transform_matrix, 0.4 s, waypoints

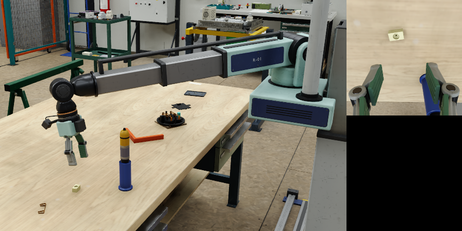R 600 613 872, -20 -1 -98, 6 -100 -1, 56. Base. Camera -197 1681 1488, 38 -86 -34, -91 -41 2
matrix: 0.977 0.064 -0.201 0.600 0.064 -0.998 -0.007 0.613 -0.201 -0.006 -0.980 0.872; gripper: 0.056
base: 0.000 0.000 0.000

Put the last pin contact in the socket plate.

matrix: 0.867 0.496 0.043 0.611 0.496 -0.868 0.026 0.760 0.050 -0.001 -0.999 0.843
